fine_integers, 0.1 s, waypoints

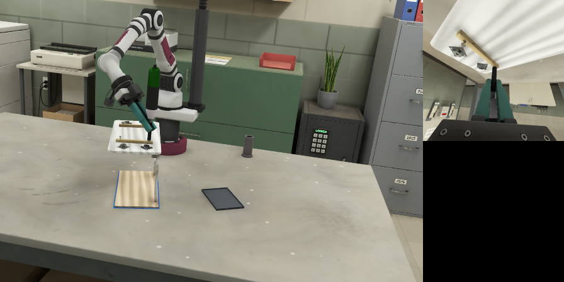R 487 76 245, 28 68 -68, -92 38 0, 11. Camera 1778 473 669, -94 -15 -32, -19 98 9
48708,7564,24473,-13287,19837,5813,1059

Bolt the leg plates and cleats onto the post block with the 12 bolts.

48651,7464,24337,-13469,19825,5876,42
